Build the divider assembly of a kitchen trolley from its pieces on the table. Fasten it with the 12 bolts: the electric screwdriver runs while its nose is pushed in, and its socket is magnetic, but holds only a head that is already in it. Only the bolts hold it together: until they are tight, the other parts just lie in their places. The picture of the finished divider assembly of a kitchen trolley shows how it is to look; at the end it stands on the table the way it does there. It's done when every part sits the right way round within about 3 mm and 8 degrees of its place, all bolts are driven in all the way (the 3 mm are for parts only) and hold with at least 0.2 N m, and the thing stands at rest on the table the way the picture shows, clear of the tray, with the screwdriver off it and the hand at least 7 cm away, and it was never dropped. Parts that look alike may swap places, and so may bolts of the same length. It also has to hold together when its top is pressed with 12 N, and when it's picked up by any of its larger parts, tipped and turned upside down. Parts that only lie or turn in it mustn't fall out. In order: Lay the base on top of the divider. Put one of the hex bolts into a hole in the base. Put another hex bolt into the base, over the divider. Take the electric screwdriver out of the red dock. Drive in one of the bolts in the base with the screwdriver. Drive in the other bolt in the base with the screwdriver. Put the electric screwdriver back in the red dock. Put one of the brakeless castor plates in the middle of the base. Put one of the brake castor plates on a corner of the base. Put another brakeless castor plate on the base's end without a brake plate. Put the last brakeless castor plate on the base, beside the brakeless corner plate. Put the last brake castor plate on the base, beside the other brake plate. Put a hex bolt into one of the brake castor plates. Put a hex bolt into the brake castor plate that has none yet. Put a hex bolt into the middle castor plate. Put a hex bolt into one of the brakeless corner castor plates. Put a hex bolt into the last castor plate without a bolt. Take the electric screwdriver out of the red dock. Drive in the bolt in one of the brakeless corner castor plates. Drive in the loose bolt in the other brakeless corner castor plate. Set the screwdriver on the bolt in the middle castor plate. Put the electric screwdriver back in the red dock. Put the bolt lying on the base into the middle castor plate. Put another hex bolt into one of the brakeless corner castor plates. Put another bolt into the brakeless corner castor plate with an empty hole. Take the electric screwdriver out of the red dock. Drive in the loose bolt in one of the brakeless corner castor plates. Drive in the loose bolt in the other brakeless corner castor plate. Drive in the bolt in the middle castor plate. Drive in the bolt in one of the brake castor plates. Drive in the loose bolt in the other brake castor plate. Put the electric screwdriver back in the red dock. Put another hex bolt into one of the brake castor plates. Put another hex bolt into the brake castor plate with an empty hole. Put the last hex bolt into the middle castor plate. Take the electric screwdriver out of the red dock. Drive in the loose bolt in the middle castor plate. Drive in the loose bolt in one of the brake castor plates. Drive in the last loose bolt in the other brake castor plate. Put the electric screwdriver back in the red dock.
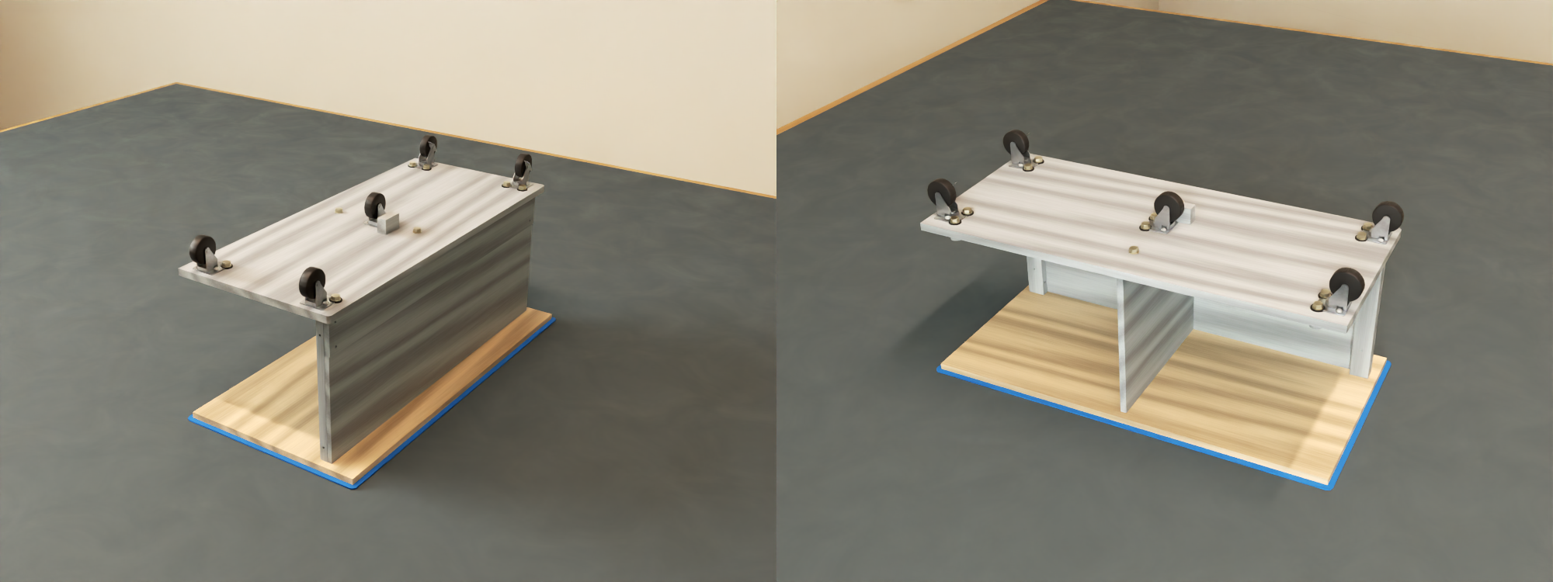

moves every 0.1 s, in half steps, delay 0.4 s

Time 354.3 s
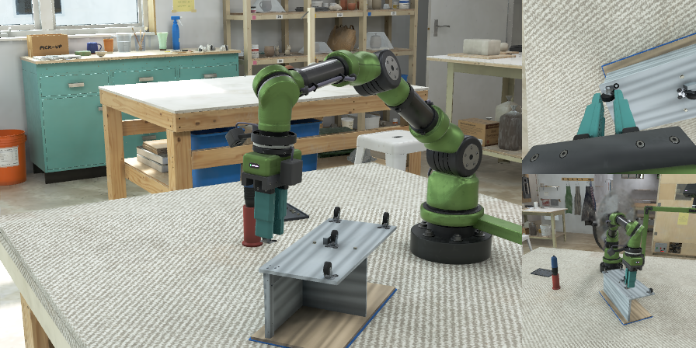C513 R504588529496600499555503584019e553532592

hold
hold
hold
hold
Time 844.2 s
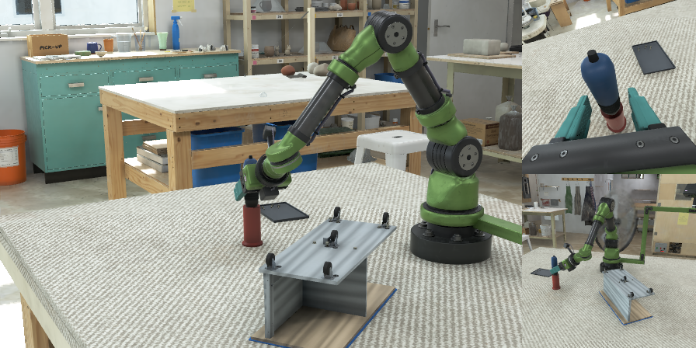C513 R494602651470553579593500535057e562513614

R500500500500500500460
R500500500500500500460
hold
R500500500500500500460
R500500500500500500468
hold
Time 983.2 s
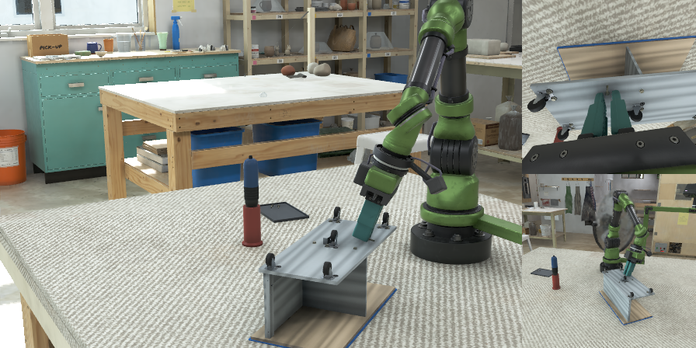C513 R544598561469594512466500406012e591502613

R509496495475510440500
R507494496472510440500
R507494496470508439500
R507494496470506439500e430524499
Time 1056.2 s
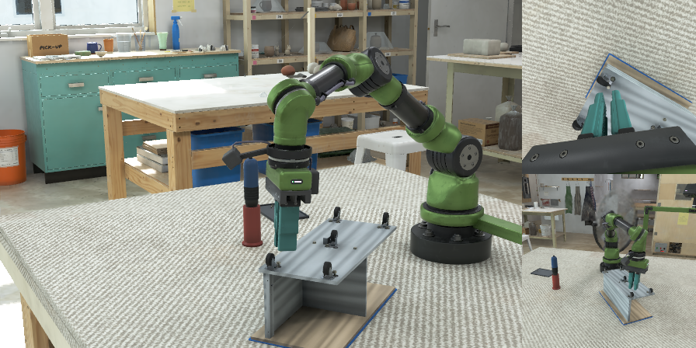C513 R510592529495600499477499597012e550530598

R492446562489564504500
R485448562486568503500e530456557
R475452561484570504500
R468458557484570504500
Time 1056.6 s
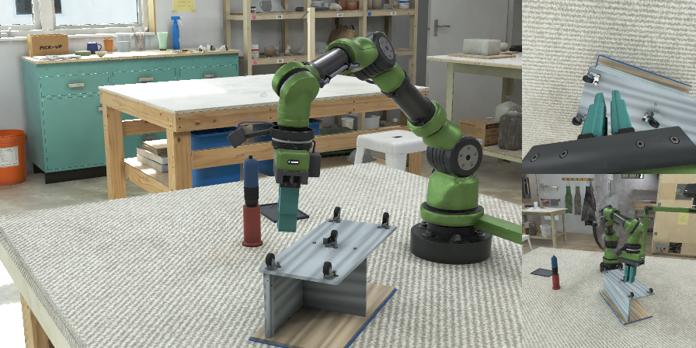C513 R510585537492600497501503600012e552523604

R462466559484568504500
R456472560481568504500
R451476560480568505500
R447482560481568506500
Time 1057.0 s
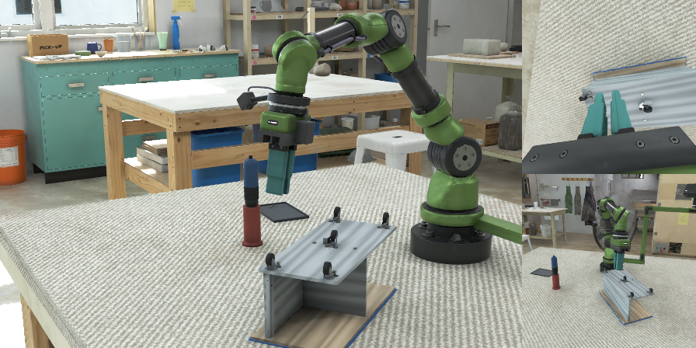C513 R506574551485599491551515585012e560513617

R446486563481568506500
R445490566479568507500
R444494571479568507500
R447500576481570506500
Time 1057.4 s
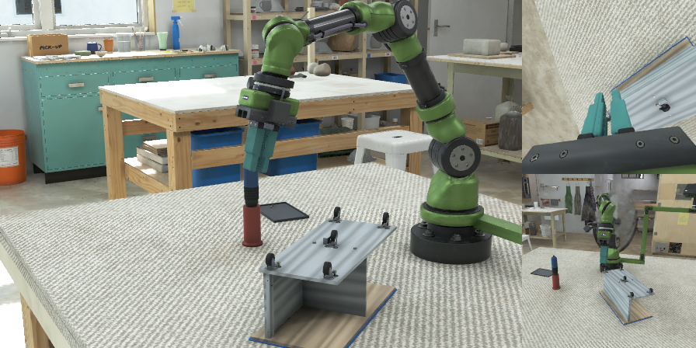C513 R496568564476596487585527545012e566508624

R451504583481570506500
R456508592482568508500
R462512598483568507500
R469514603482568505500
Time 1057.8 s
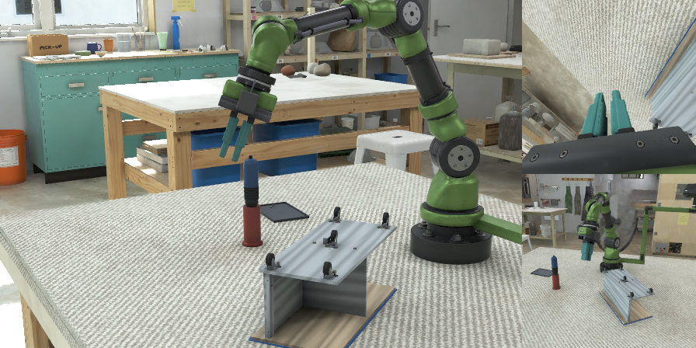C513 R484566579464593488593535491012e569506627

R478516607484566504500
R485518607487562505500
R491520609489560504500
R497522608488558502500
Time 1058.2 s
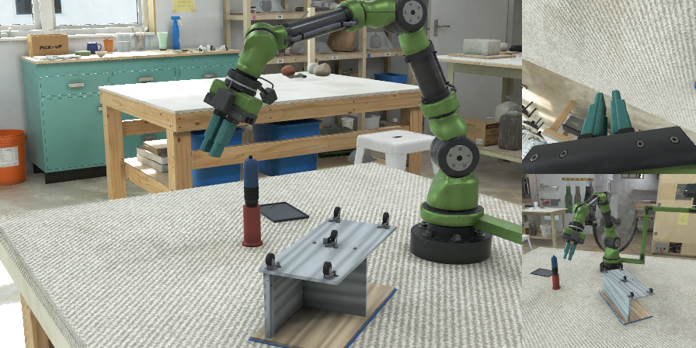C513 R475568600455589497573535441012e572505630

R502524607490558503500
R507526609492556502500e497502518
R510528607492554502500
R513528608490554503500
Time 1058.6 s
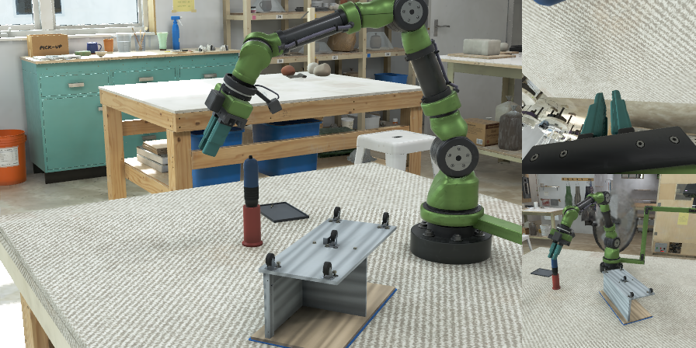C513 R472572624454588510536528411012e573504632

R517530606493554504500
R520534604495554503500
R524534602495552503500
R525534601496552505500
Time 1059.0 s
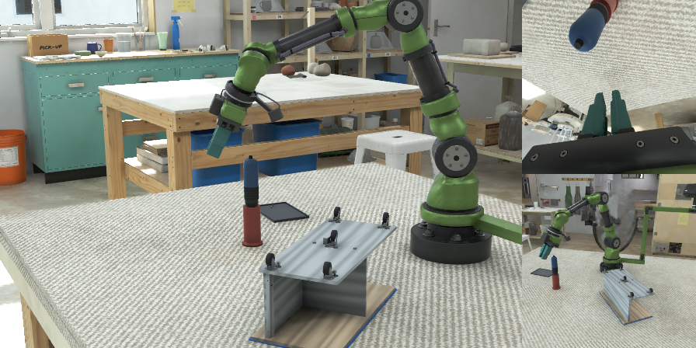C513 R474578648459588522495522403012e572505636

R527538600496552505500
R529542599496552505500
R531544595499552505500
R534546591500552507500
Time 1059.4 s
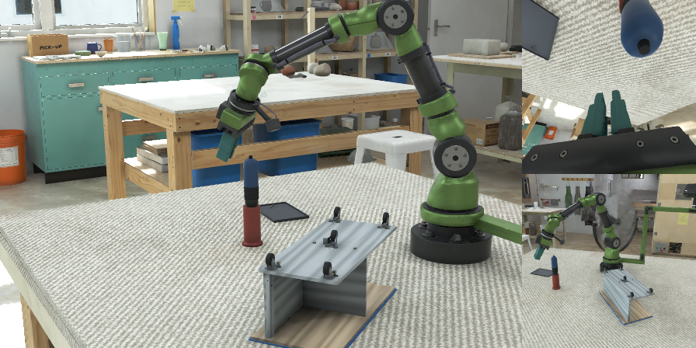C513 R479586671468589533455516412012e569506639

R537550589501552506500
R540554586502554508500
R541558580503554510500
R541562576505554509500
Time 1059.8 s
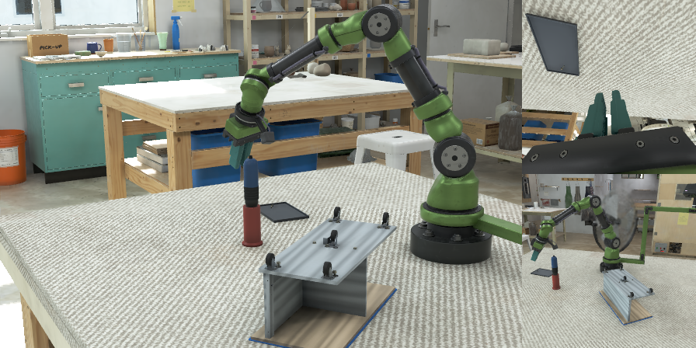C513 R486595693479589542424512437012e563509642

R543562567507552508500
R543560559507548508500
R536552546507542508500e467538514
R527542535508534507500
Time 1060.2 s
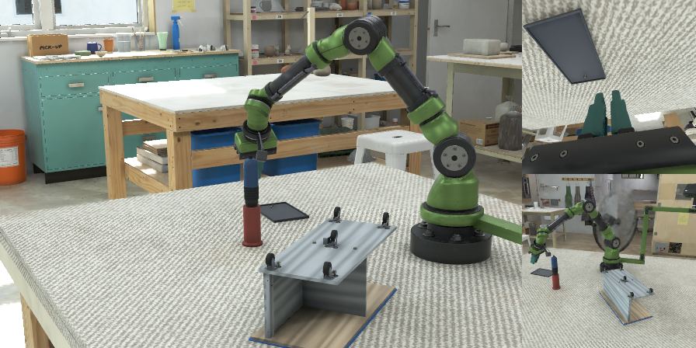C513 R495608711493587549404507473012e555515646

R521532525507526505500
R516522516504518502500
R508512507
hold
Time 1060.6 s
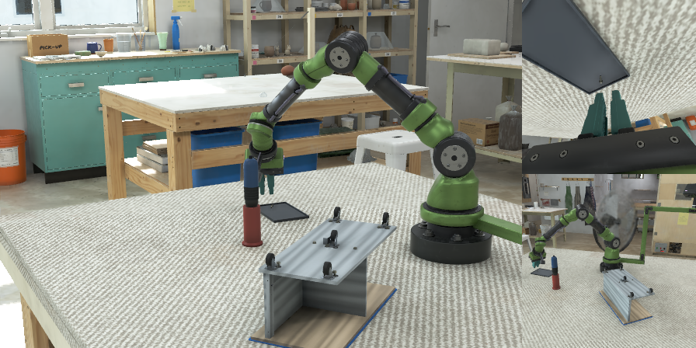C513 R503620723506584553400502508012e546524649

hold
hold
hold
hold
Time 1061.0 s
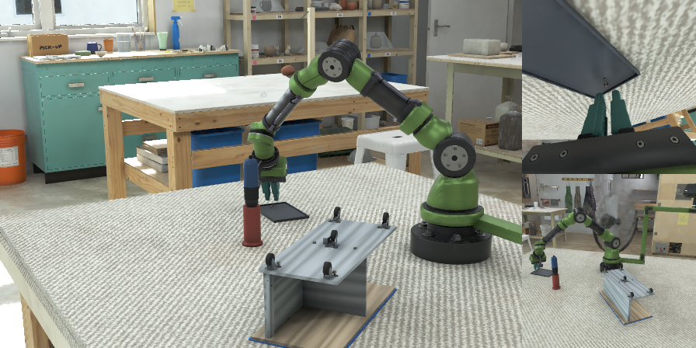C513 R506624726511583555402500519012e542529650

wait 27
R500508500500504500500
R502516499500506500500
R503516501
R501512502
R500510500
R500508500
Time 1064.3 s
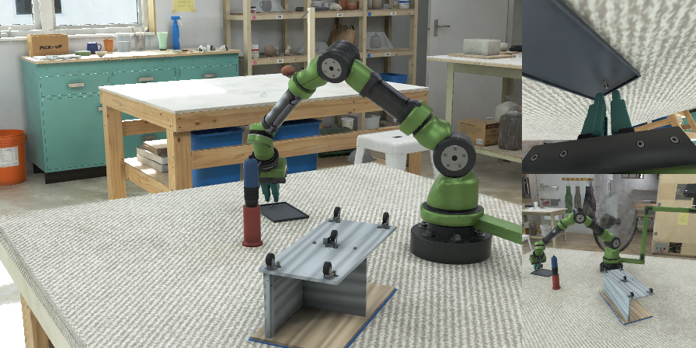C513 R506625726512583554402500521012e542529650

hold
hold
R500502500500502500488
hold
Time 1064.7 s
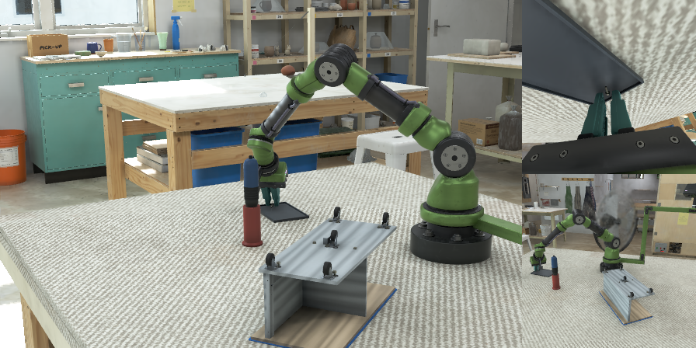C513 R506628726512583554402500521012e540531650

hold
hold
hold
hold
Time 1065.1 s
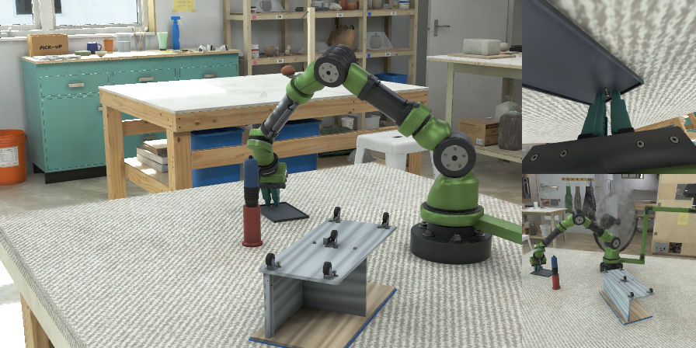C513 R506628726513583554402500522012e540532650

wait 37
R500500500
R500496500
R500492500
R500486500
R504480491497498502500
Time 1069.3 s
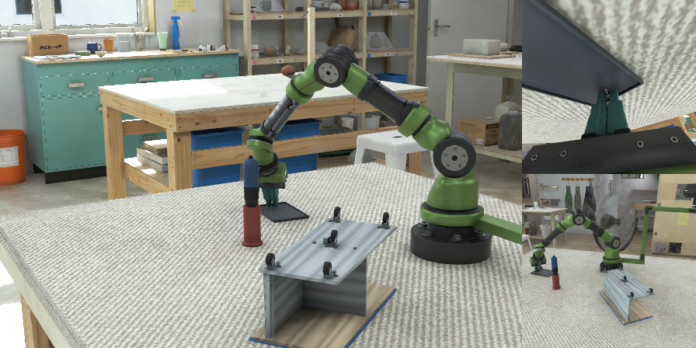C513 R506628726513583554402500522006e540532650

R507470475491496505500
R512458461486494508500
R519446448480492509500
R522440437478490510500
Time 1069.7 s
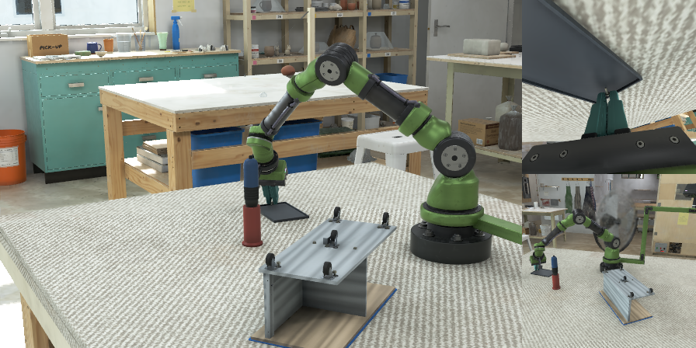C513 R506626726512583554402500522006e541531650

R524436429481488511500
R526436425483488510500
R528438424483488507500
R529440421487488505500
